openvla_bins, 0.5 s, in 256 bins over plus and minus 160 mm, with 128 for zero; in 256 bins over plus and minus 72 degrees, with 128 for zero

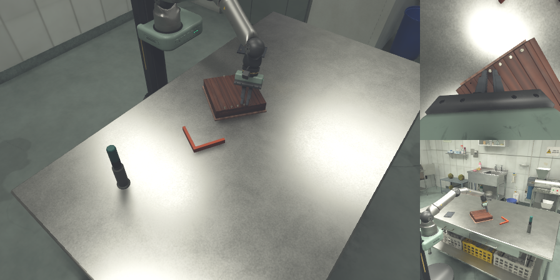R 147 -162 1303, -11 84 53, -96 -21 15, 11. Base. Camera 933, 0 -66 -75

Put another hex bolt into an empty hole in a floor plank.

129 116 125 131 129 127 26 128 128 128
